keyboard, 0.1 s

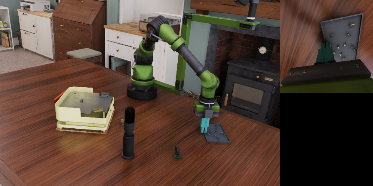R 302 587 995, 2 100 0, 100 -2 0, 3. Camera 1362, 2 40 92, 100 -5 0

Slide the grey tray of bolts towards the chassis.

> a10 s2 q1 x3
